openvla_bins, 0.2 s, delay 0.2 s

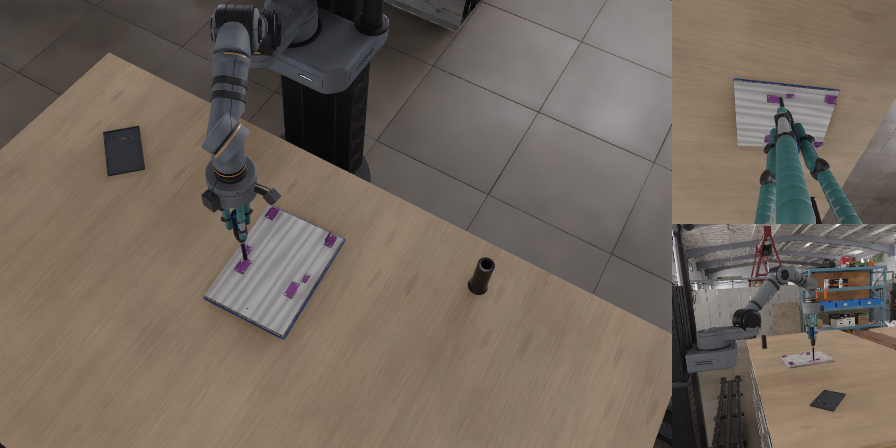R -212 4 1544, -3 54 84, -36 -79 50, 30. Base. Camera 1475, 2 -54 -84

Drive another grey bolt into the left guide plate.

128 129 130 128 128 128 20 128 128 128
